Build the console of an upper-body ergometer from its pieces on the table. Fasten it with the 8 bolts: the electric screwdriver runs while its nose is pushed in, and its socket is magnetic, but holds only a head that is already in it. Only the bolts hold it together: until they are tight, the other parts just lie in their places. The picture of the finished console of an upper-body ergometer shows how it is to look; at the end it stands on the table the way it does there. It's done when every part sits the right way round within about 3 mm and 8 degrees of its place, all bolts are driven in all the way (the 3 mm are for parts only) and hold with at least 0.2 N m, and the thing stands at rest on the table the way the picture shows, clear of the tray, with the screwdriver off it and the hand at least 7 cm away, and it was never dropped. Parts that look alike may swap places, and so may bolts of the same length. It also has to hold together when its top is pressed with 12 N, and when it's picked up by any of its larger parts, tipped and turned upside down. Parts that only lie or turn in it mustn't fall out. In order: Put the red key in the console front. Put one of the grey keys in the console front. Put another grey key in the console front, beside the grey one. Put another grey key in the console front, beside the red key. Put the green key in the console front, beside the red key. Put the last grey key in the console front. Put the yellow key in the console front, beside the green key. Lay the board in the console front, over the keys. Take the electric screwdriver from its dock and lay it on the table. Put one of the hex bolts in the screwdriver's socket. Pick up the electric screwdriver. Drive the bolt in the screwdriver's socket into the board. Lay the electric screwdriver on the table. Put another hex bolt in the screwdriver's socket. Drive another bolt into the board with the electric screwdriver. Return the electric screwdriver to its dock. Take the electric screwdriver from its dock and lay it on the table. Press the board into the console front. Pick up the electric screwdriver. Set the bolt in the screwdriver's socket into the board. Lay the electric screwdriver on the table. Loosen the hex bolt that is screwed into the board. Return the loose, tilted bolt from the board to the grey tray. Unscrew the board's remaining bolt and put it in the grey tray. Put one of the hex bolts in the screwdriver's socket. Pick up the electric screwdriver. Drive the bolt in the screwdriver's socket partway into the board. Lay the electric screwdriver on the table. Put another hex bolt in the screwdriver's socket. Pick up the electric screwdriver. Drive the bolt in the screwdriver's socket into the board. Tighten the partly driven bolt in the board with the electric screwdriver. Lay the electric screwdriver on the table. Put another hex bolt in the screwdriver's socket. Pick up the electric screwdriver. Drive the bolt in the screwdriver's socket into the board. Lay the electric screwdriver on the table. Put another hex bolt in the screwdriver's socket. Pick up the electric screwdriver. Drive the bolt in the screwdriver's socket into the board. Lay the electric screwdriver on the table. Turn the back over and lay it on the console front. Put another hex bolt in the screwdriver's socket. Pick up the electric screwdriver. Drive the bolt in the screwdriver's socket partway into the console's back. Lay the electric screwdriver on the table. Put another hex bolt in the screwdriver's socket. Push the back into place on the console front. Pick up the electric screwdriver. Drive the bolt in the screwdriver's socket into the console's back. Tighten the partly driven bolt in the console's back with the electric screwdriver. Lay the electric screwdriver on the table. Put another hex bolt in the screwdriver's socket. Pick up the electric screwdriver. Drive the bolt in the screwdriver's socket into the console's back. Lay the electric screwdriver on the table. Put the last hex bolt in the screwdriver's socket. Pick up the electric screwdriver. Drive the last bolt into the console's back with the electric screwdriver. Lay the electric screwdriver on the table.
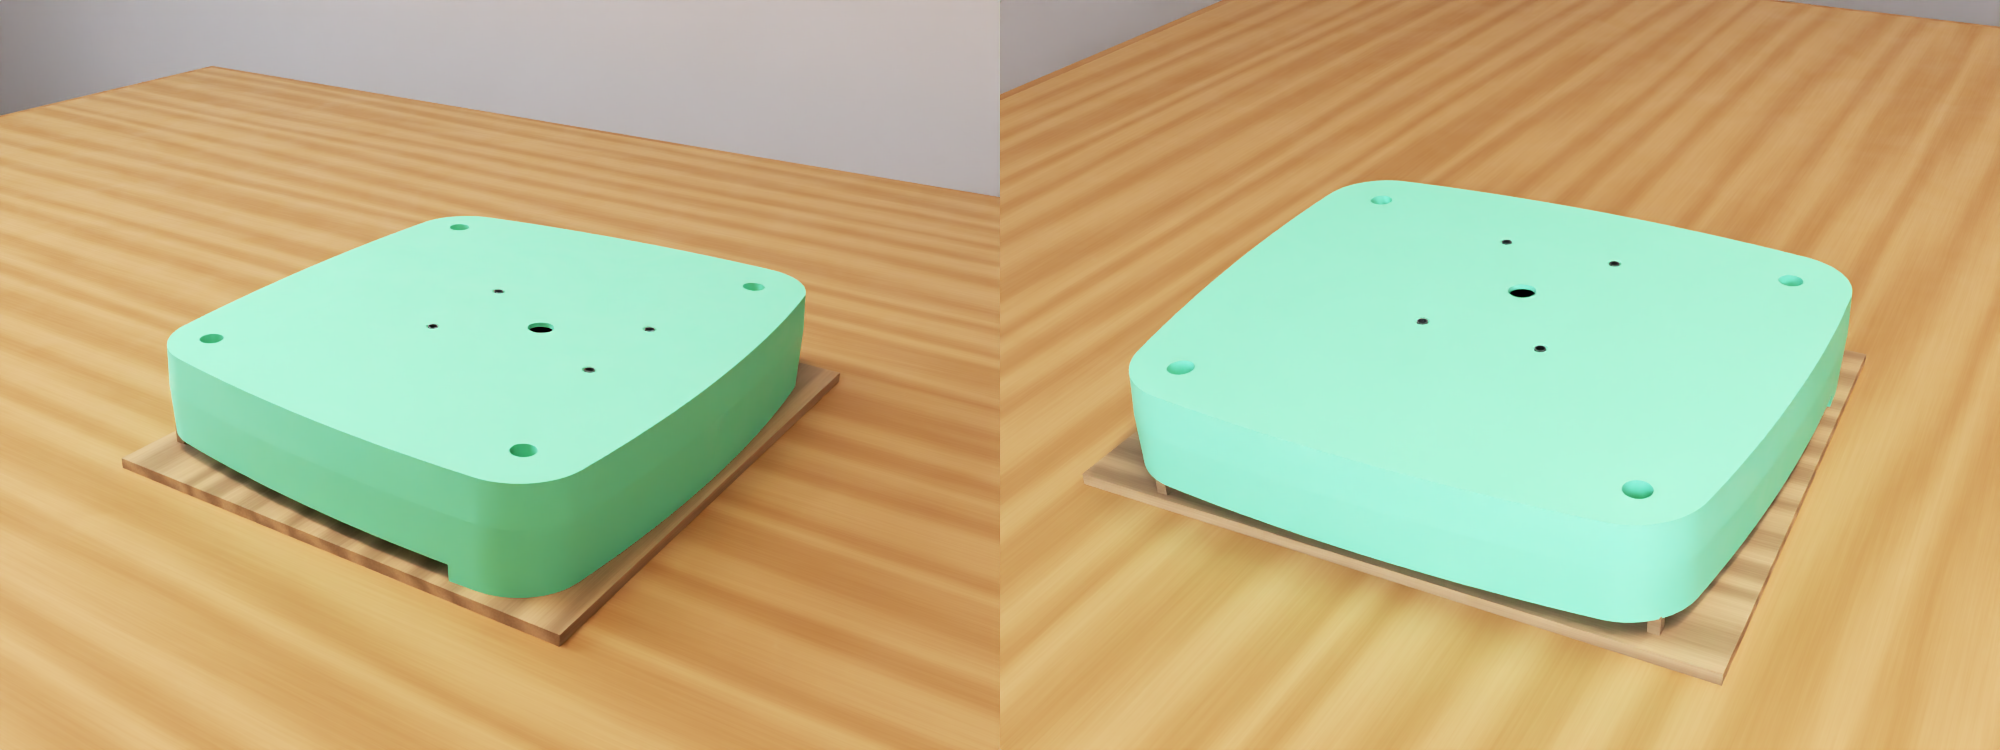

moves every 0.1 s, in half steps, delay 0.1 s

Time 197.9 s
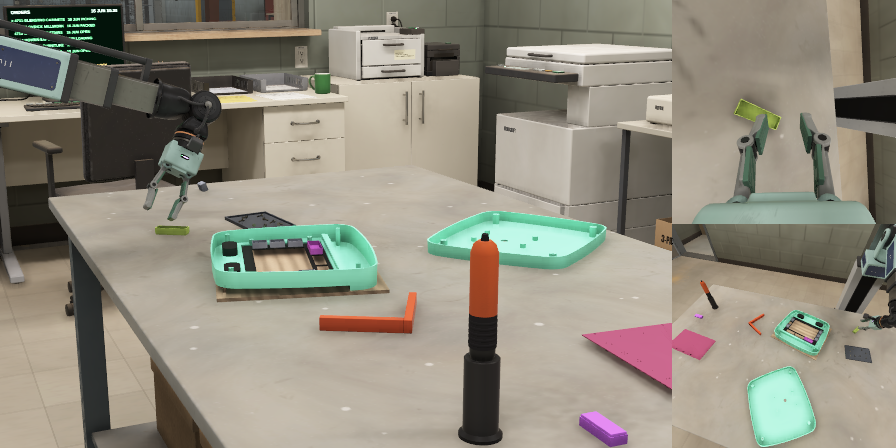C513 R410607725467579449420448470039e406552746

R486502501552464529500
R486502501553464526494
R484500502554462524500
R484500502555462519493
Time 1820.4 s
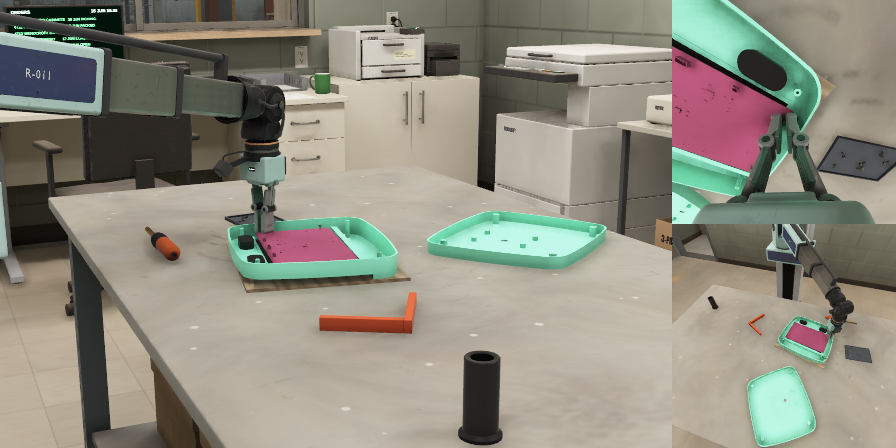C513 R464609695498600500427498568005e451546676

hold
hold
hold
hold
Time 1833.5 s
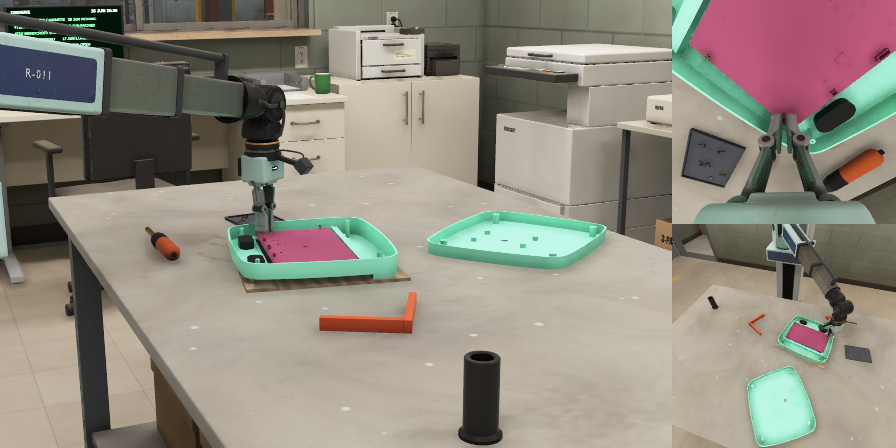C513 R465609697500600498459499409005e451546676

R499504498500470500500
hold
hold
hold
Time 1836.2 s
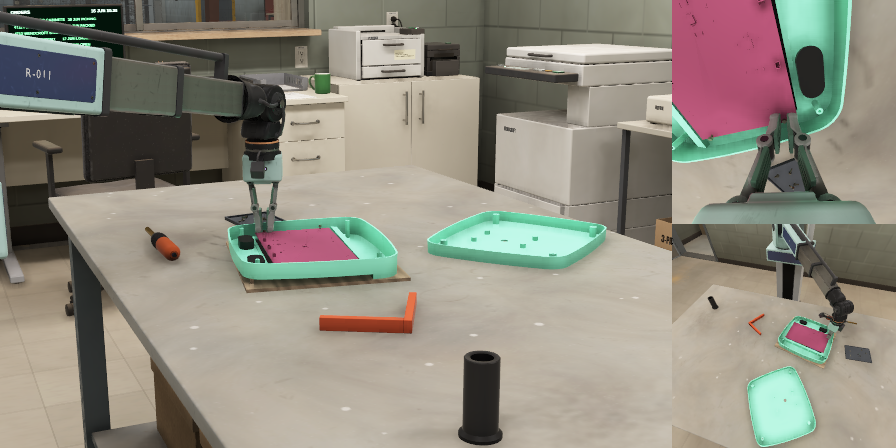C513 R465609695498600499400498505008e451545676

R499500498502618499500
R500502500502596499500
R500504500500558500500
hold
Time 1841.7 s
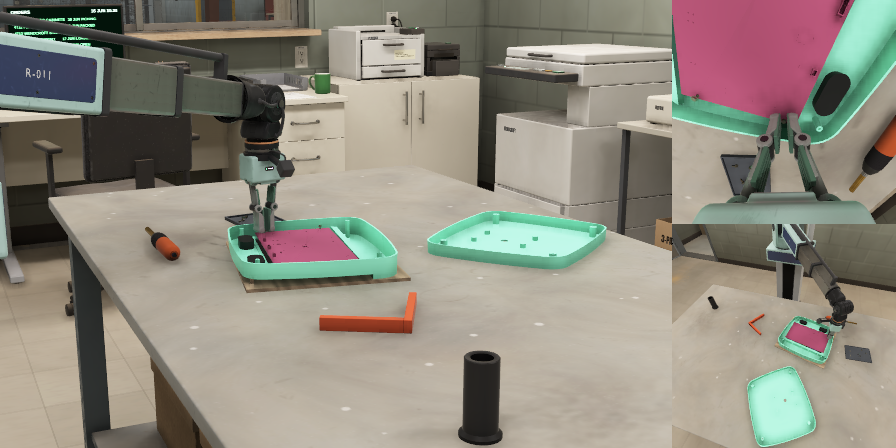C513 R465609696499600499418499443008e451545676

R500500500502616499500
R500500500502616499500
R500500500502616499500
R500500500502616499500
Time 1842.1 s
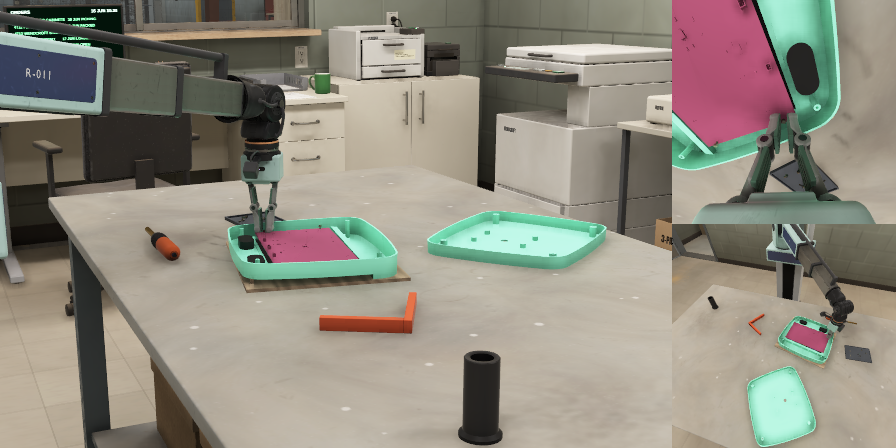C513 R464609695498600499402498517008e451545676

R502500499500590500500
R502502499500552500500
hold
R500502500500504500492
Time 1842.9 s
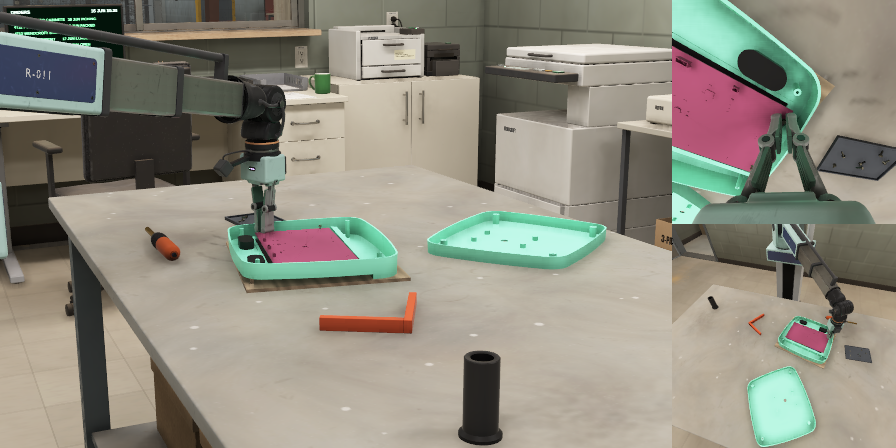C513 R464609695498600500427498568005e451546676

hold
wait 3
R500502500500476500500
R500502500500444500500
R500502500498416501500
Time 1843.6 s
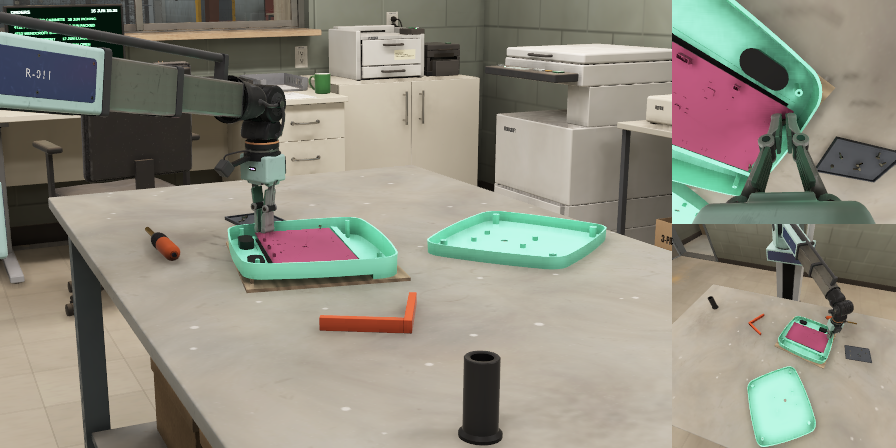C513 R464609695498600500422498562005e451546676

R500502500498404501500
R500502500498400501500
R500502500498400501500
R500502500498400501500
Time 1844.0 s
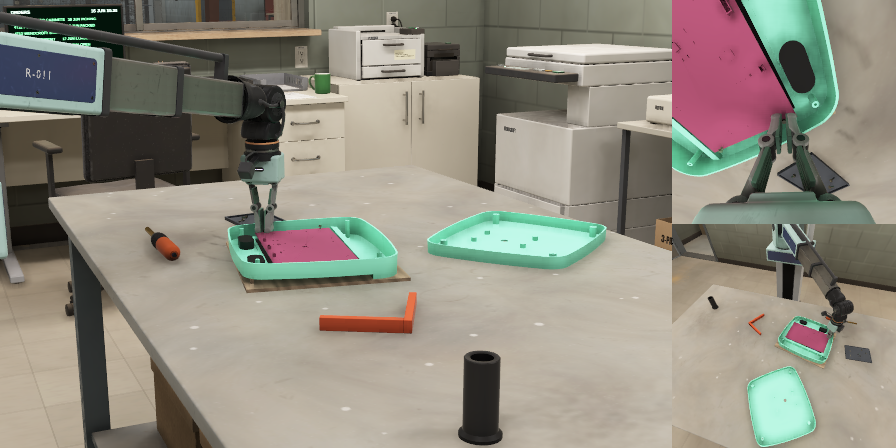C513 R464609695498600499401498512005e451546676

R500502500498400501500
R500502500498400501500
R500502500498400501500
R500502500497400499500
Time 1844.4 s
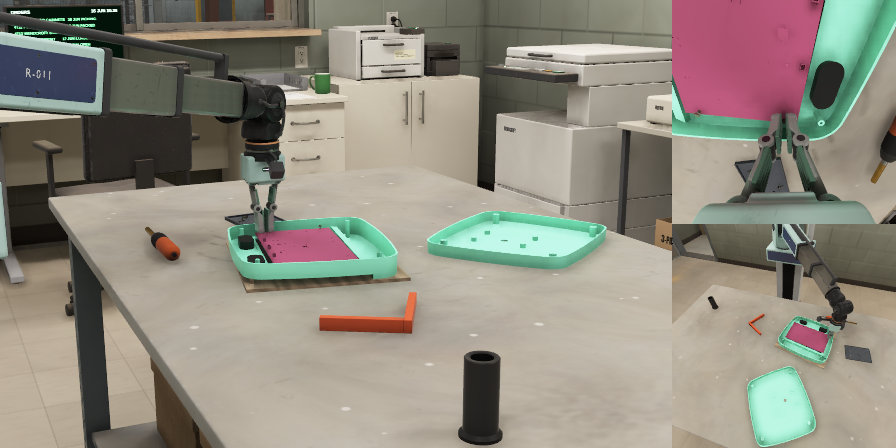C513 R465609696499600499408498460005e451546676

R500502500497400499500
R500502500497400499500
R500502500498402501500
R500502500498424501500
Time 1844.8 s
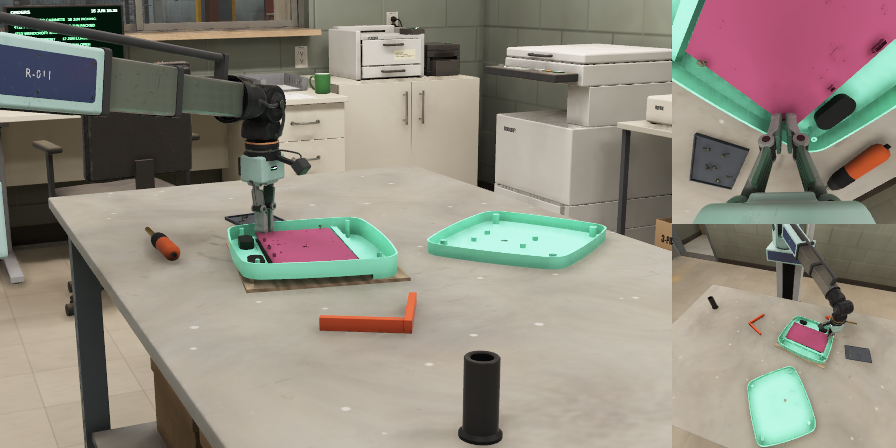C513 R465609697500600498453499412005e451546676

R500502500500456500500
hold
hold
hold
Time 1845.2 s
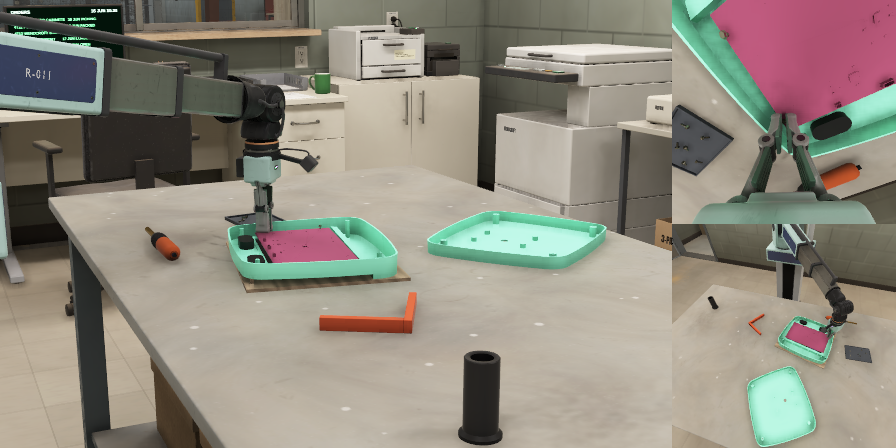C513 R464609697501600499478499402005e451546676

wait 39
R500502500500502500514
R500502500500502500503
hold
hold
R500500500
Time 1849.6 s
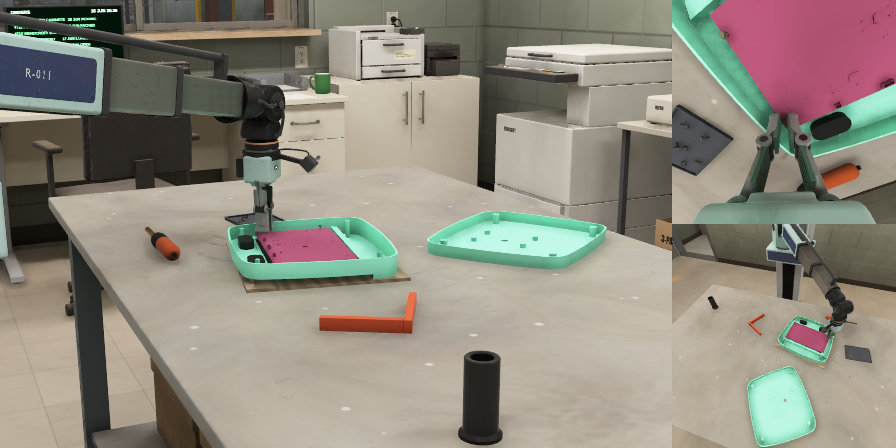C513 R464609697501600499478499402007e451546676

R500488500
R500472500
R502460493500504500500
R504460483500512500500
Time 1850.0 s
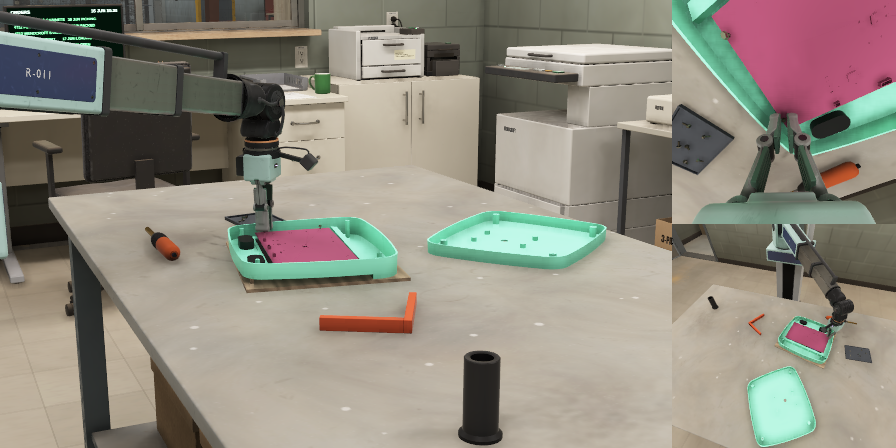C513 R464607697501600499478499403008e451544676

R506474461500528500500
R511486440500544500503
R512498420500558500500
R513502411500564500504
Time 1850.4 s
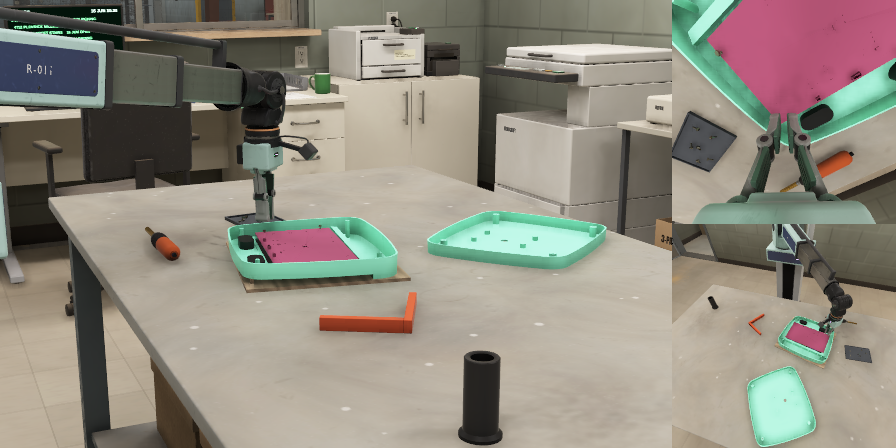C513 R466602691500600499464499407008e452540671

R514506409500568500500
R514506409500568500500
R514506409500568500500
R516506408500568500500
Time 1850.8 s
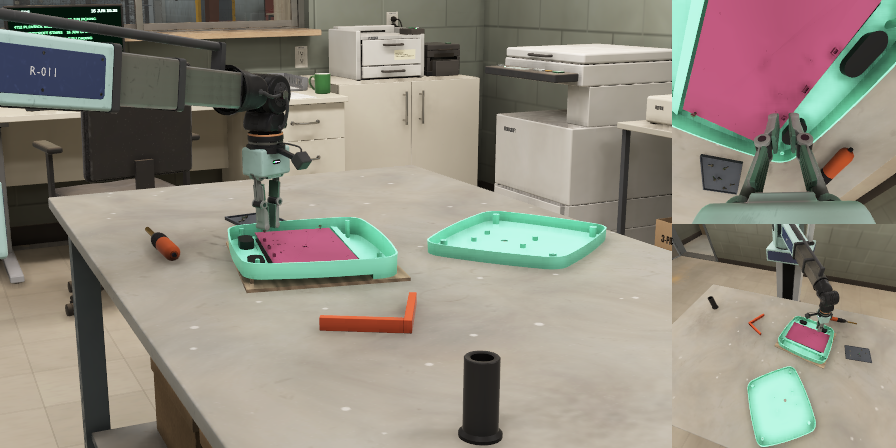C513 R468603676499600498431498428012e453540656

R514506409499566498500
R514506411499562498504
R510502427499550498500
R509500447500538500500
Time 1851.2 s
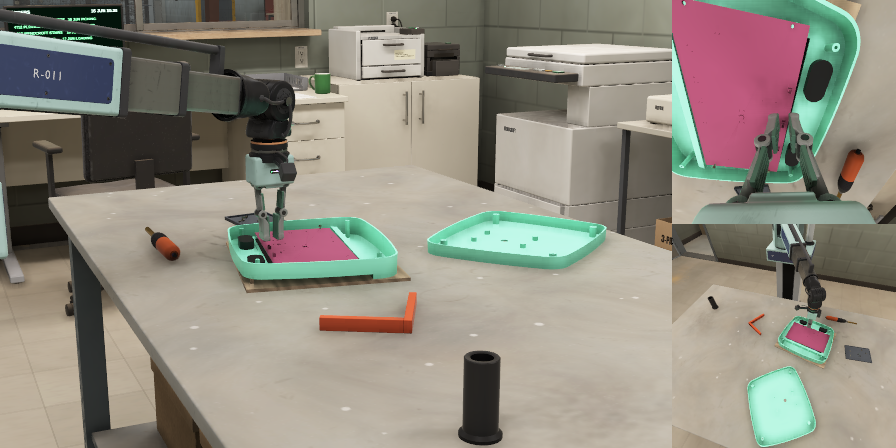C513 R471604659499600499408498460012e454540641

R505500470500522500500
hold
hold
hold
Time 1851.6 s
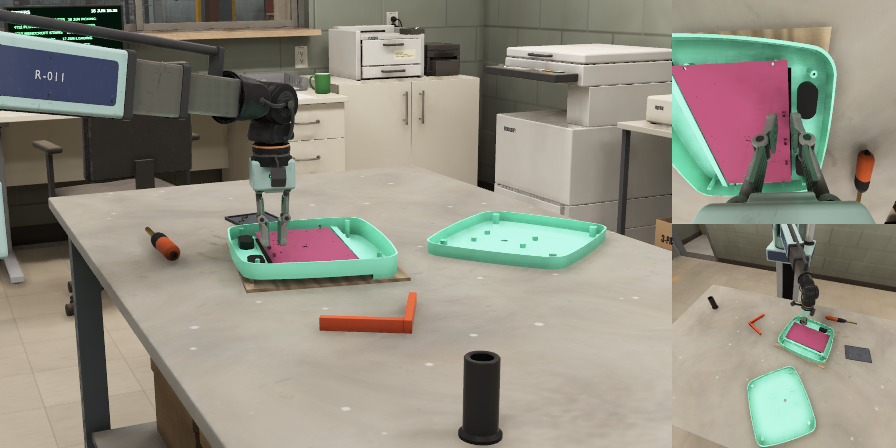C513 R472604652499600499403498477016e455540635

hold
R500500500500500500503
R500500500500500500503
R500500500500500500495
hold
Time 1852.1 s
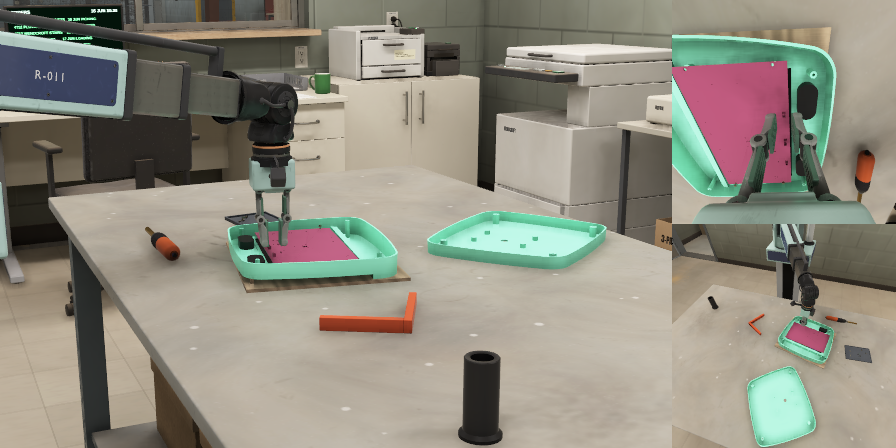C513 R472604652499600499403498477019e455540635

hold
hold
hold
hold
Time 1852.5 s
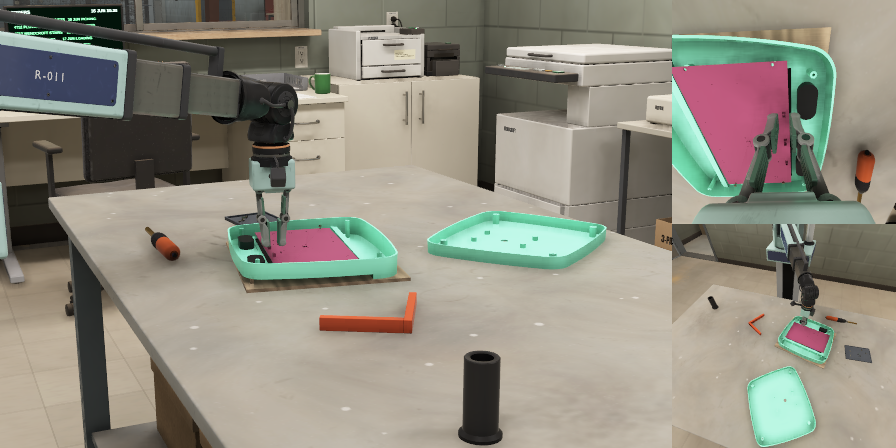C513 R472604652499600499403498477014e455540635

R500504500
R499510503
R499514503
R501516502
R503512501
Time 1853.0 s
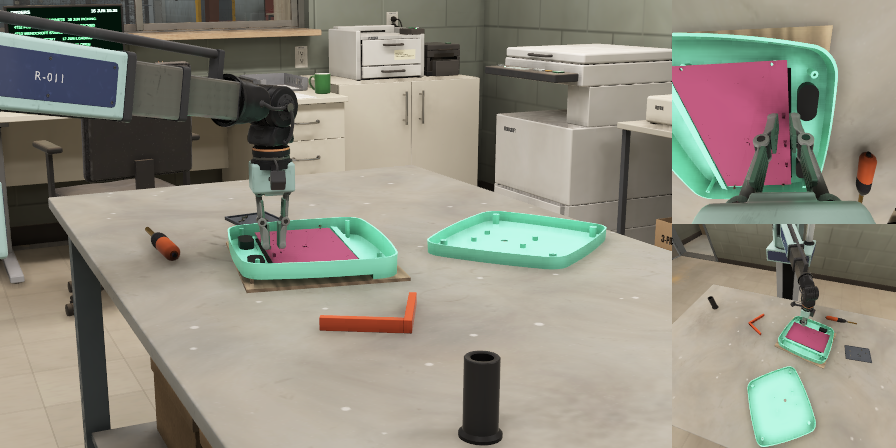C513 R472606652499600499403498477014e455542635

hold
hold
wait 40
R498506501
R498512501
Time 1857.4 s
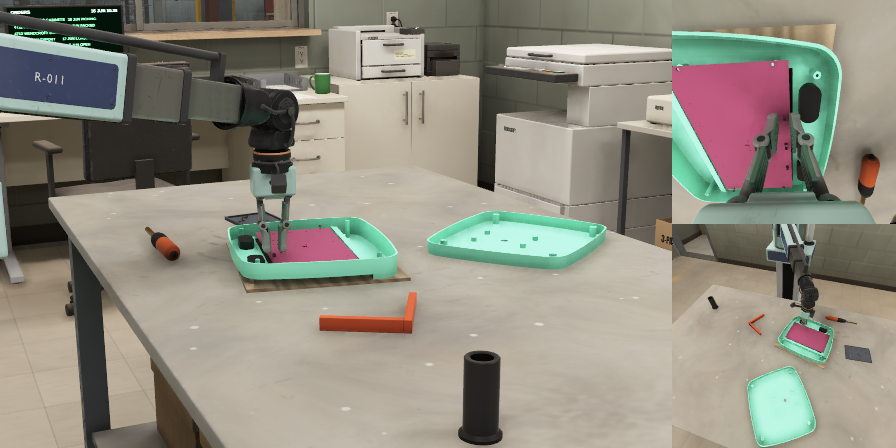C513 R472607652499600499403498477014e455543635

R498512501500502500500
R500510500
hold
hold
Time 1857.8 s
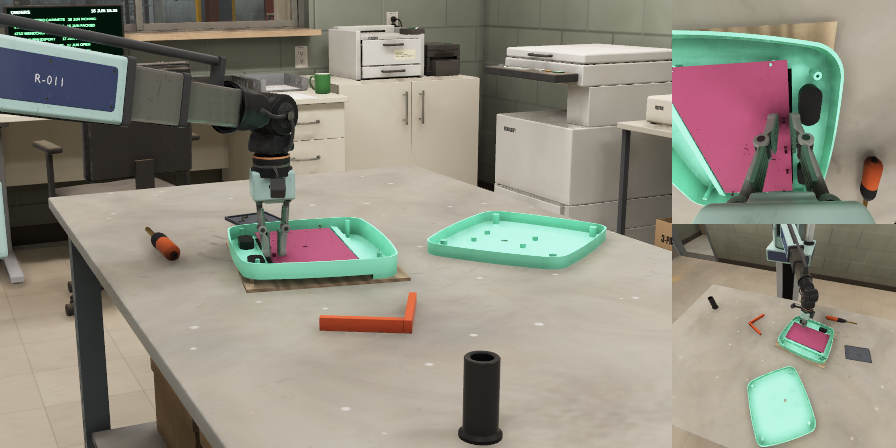C513 R472609652499600499403498478014e455544635

R500500500
R500500500500500500486
hold
hold
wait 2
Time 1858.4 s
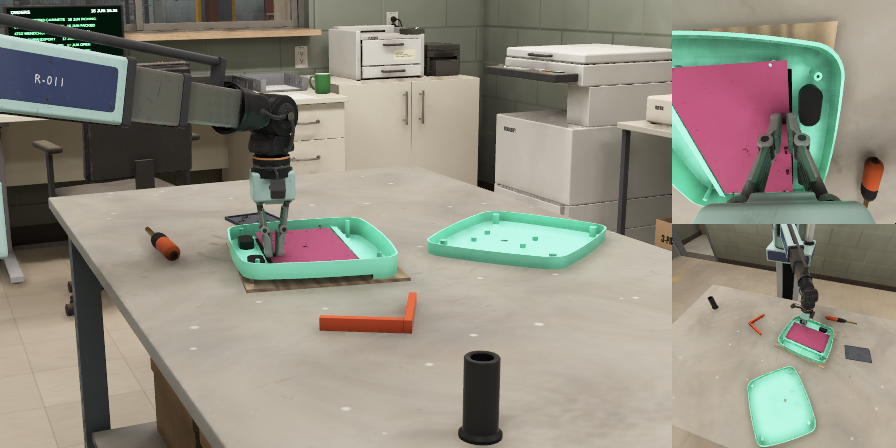C513 R472609652499600499403499478005e455545635

hold
hold
hold
hold
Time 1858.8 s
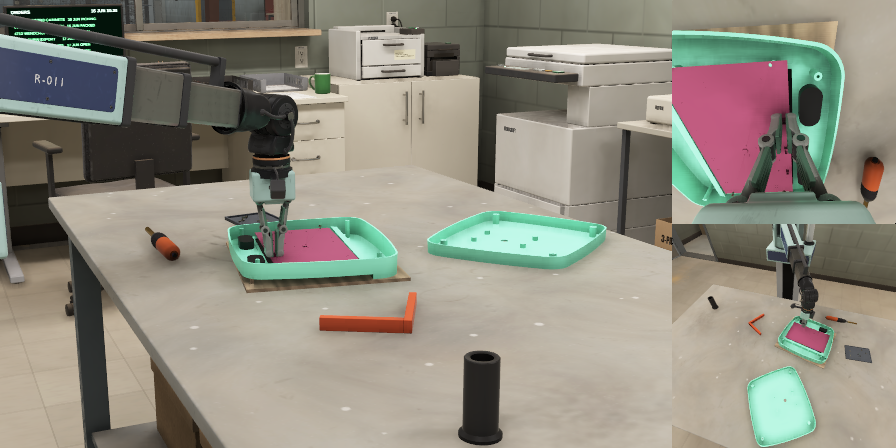C513 R472609652499600499403499478005e455545635

hold
hold
hold
hold
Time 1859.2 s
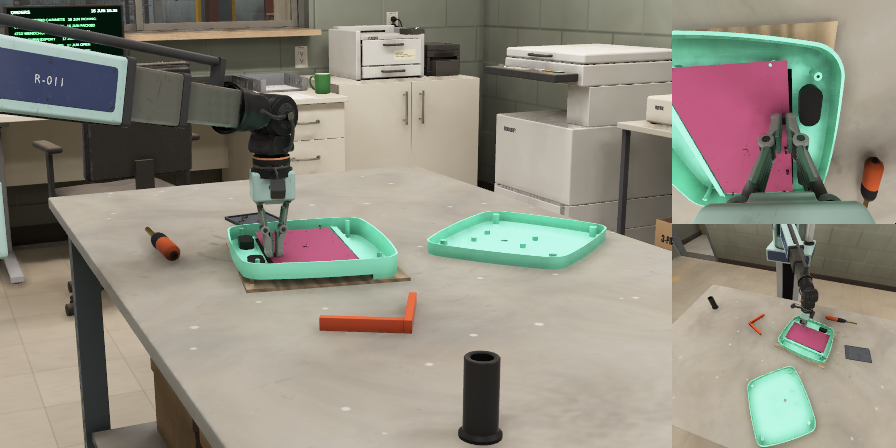C513 R472609652499600499403499478005e455545635

hold
hold
hold
hold
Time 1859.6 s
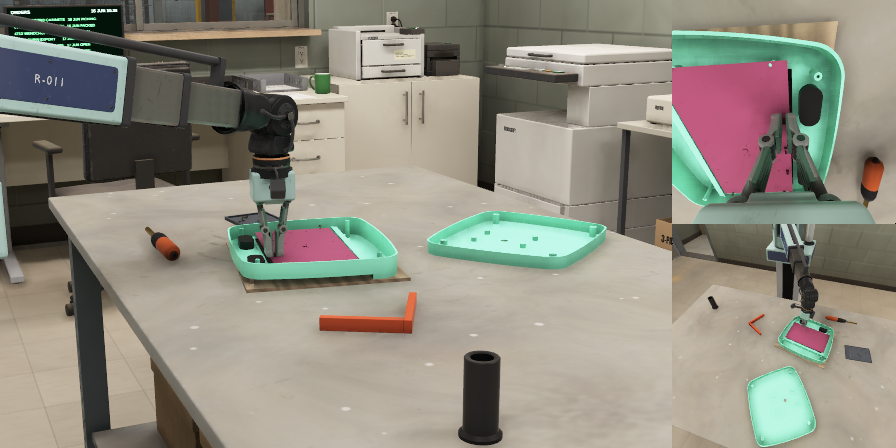C513 R472609652499600499403499478005e455545635

hold
hold
hold
hold
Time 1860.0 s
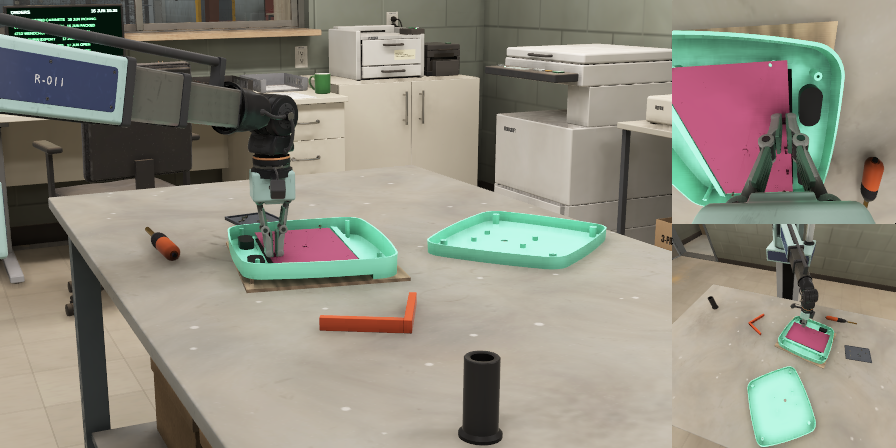C513 R472609652499600499403499478005e455545635

hold
hold
hold
hold
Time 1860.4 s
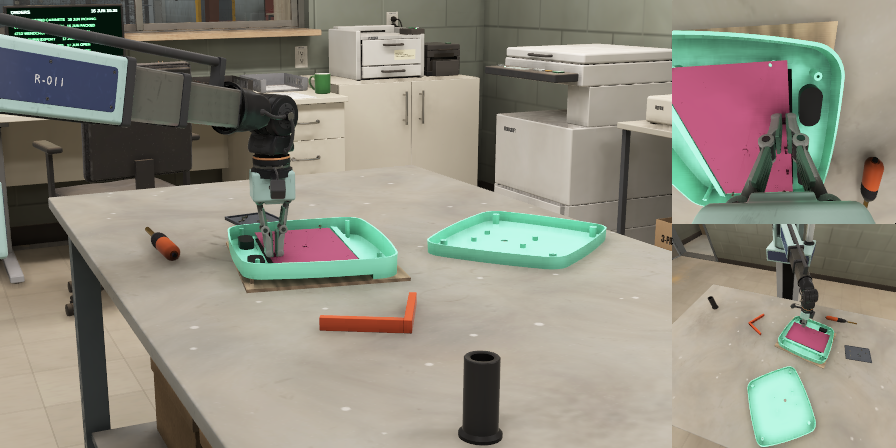C513 R472609652499600499403499478005e455545635

R498500501
hold
R496500500
hold
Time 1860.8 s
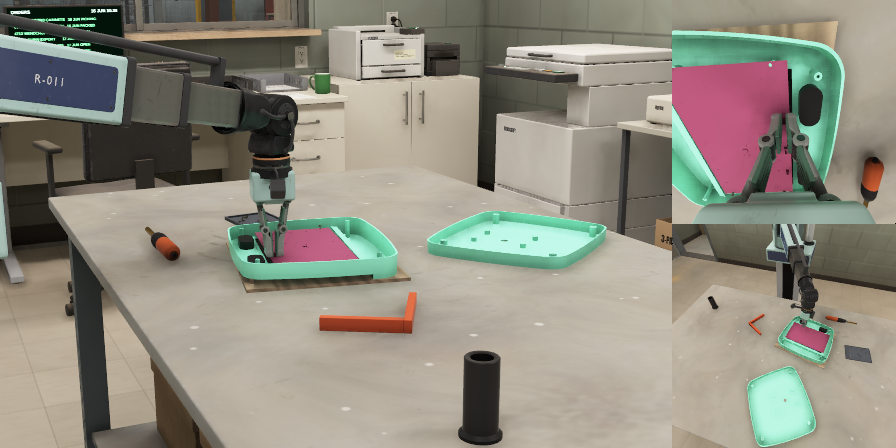C513 R472609652499600499403499478005e455545635

hold
R495500498
hold
hold
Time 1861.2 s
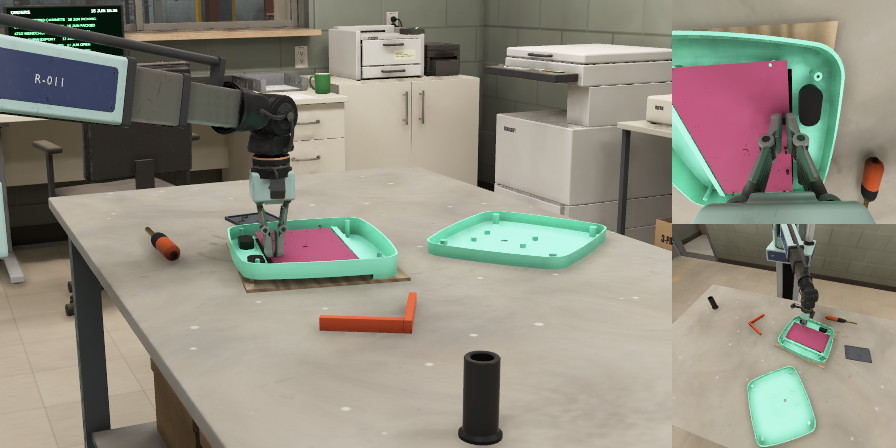C513 R472609652499600499403499478005e455545635

hold
hold
hold
hold
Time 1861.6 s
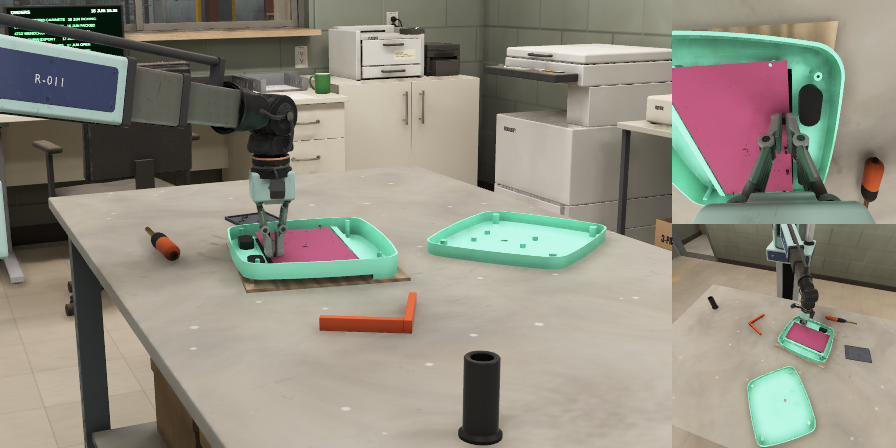C513 R472609652499600499403499478005e455545635

hold
hold
hold
hold
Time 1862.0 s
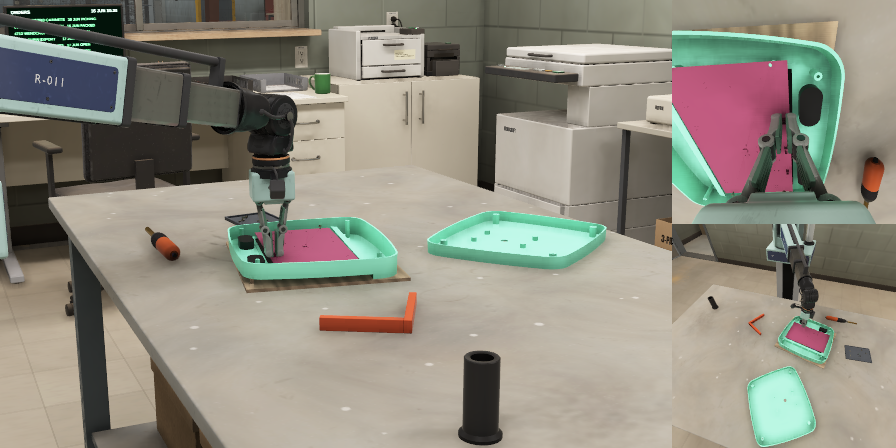C513 R472609652499600499403499478005e455545635

hold
hold
hold
hold
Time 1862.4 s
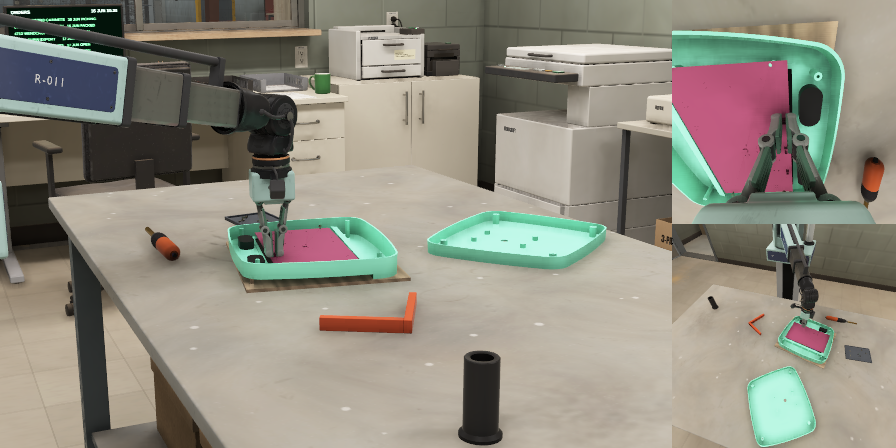C513 R472609652499600499403499478005e455545635

hold
hold
hold
hold
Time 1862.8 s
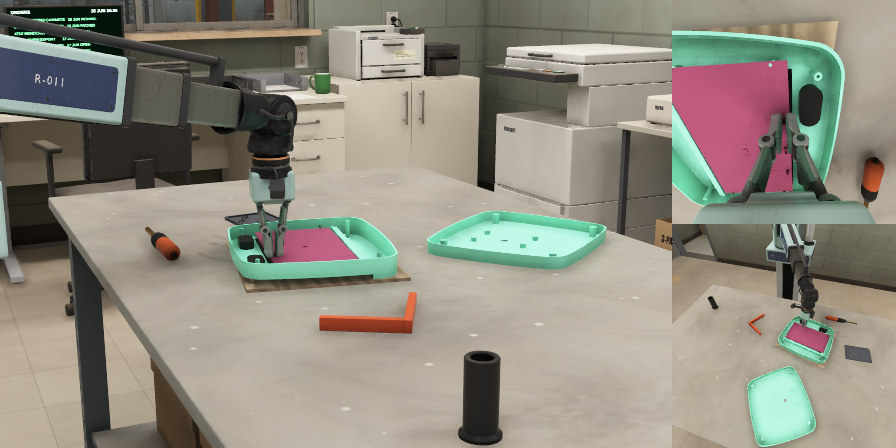C513 R472609652499600499403499478005e455545635

hold
hold
hold
hold
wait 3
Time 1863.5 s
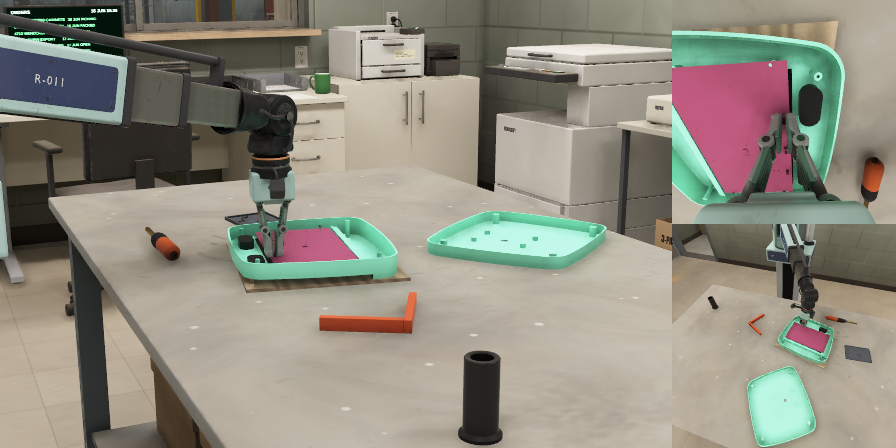C513 R472609652499600499403499478005e455545635

hold
hold
hold
hold
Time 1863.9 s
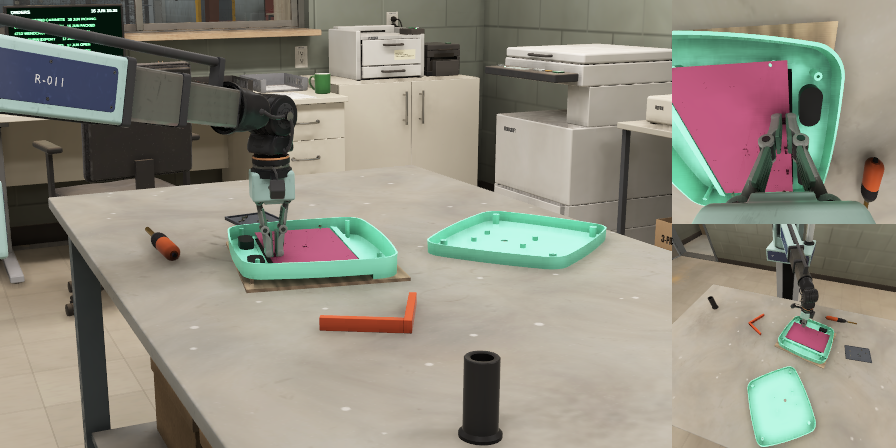C513 R472609652499600499403499478005e455545635

hold
hold
hold
hold
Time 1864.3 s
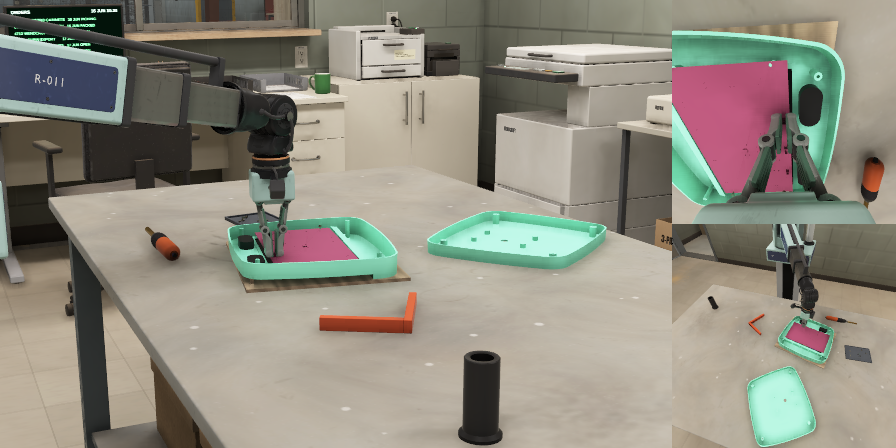C513 R472609652499600499403499478005e455545635

hold
hold
hold
hold
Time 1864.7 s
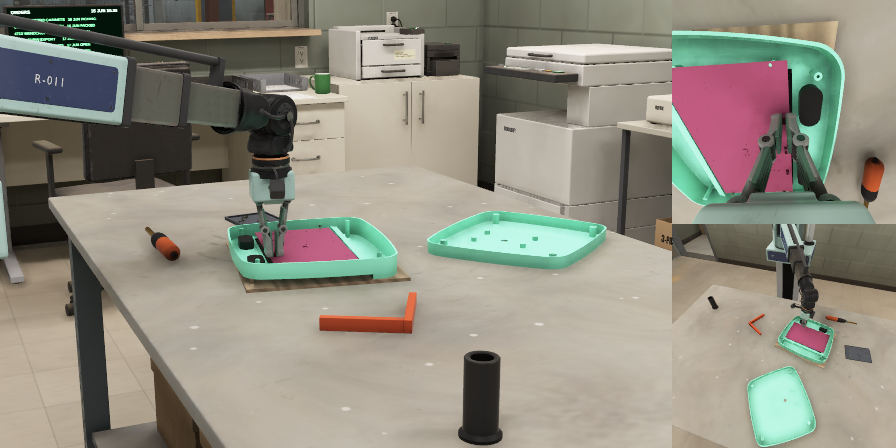C513 R472609652499600499403499478005e455545635

hold
hold
hold
hold
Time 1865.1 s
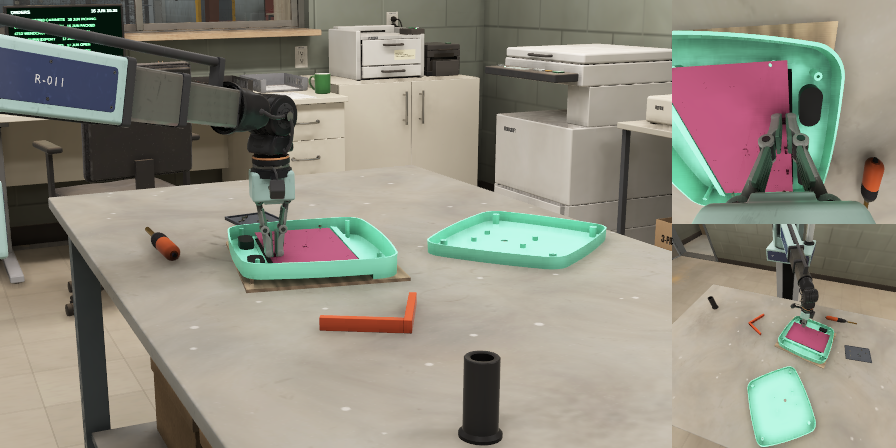C513 R472609652499600499403499478005e455545635

hold
hold
hold
hold
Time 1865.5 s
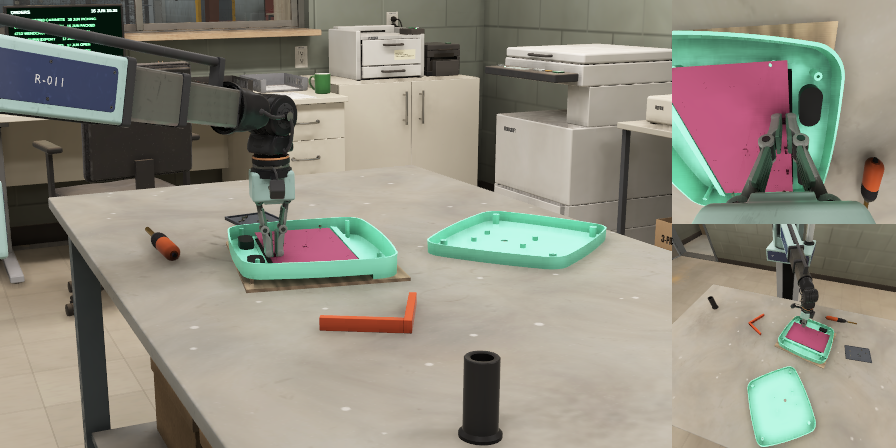C513 R472609652499600499403499478005e455545635

hold
hold
R497500499
hold
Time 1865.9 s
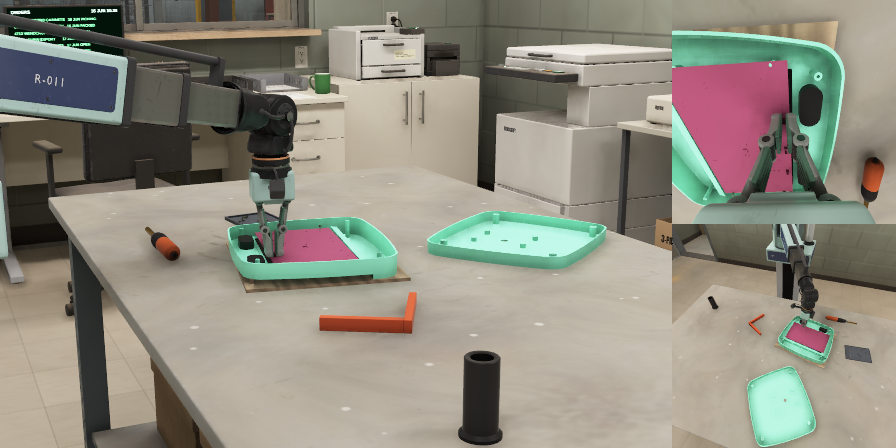C513 R472609652499600499403499478005e455545635

R500500500
hold
hold
hold
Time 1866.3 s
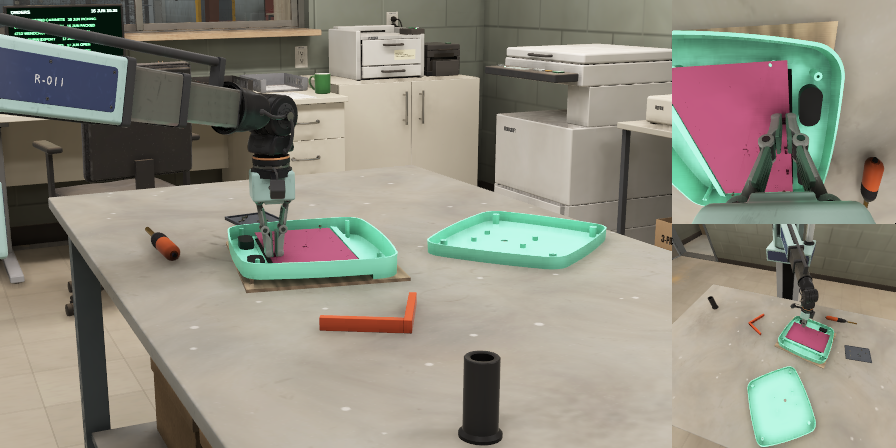C513 R472609652499600499403499478005e455545635

hold
hold
hold
hold
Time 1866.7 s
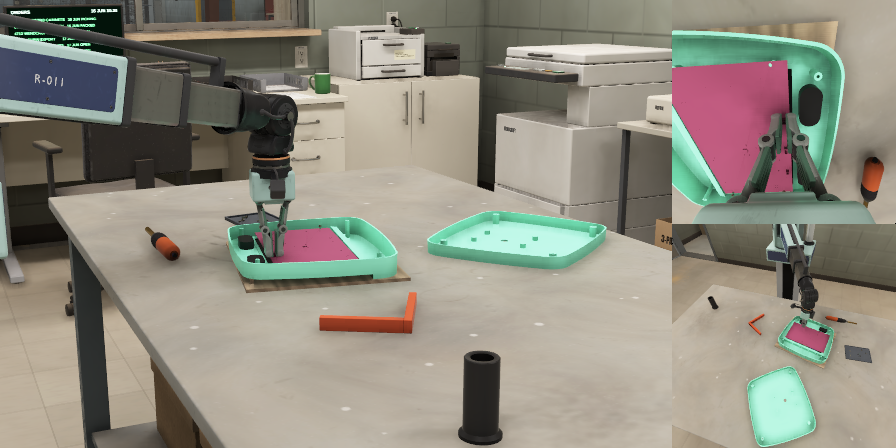C513 R472609652499600499403499478005e455545635

hold
hold
hold
hold
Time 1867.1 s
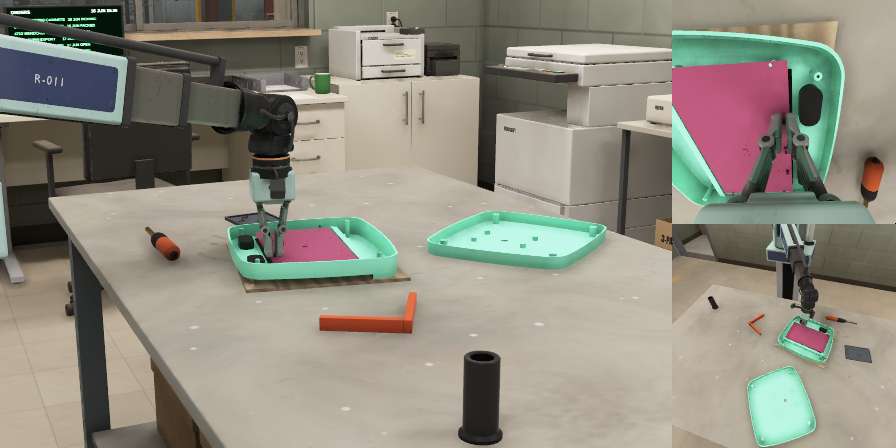C513 R472609652499600499403499478005e455545635

R500498500
R500496500
hold
hold
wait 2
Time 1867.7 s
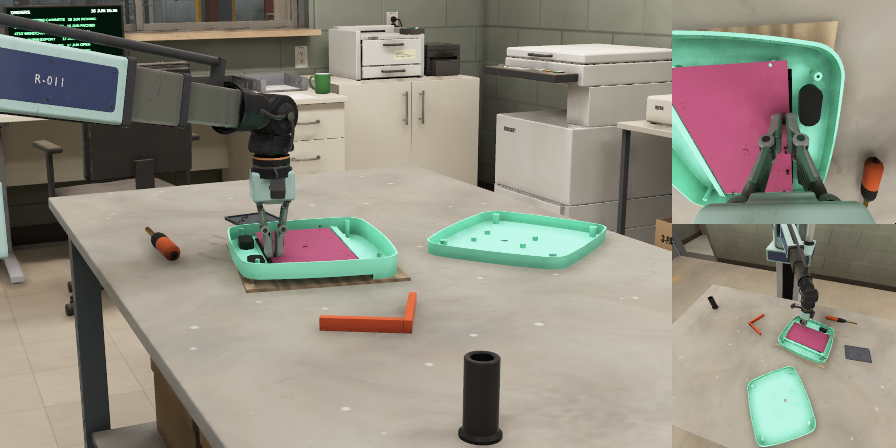C513 R472609652499600499403499478005e455545635

hold
hold
hold
hold
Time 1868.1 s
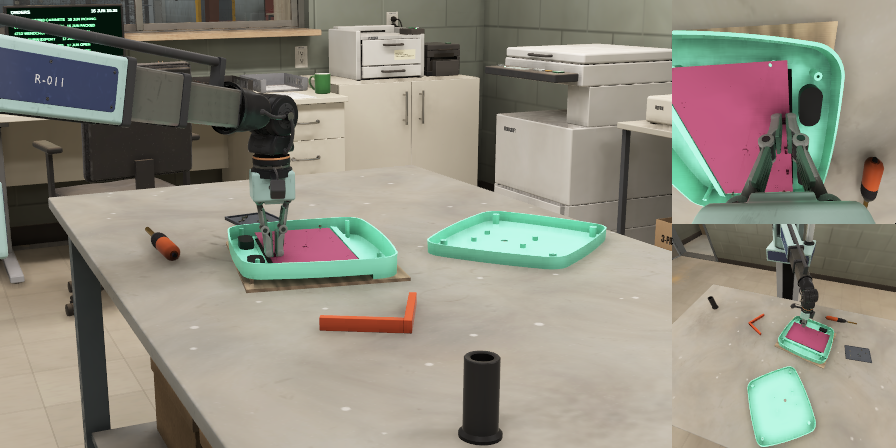C513 R472609652499600499403498478005e455545635

hold
hold
hold
hold
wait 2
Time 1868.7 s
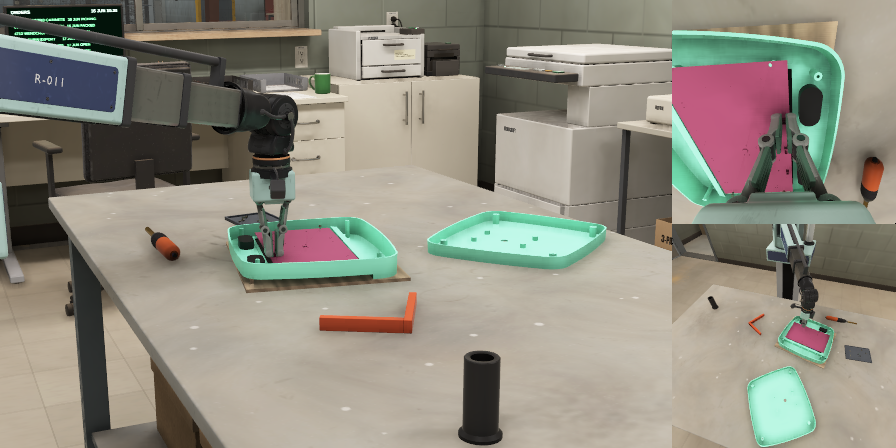C513 R472609652499600499403498478005e455545635

hold
hold
hold
hold
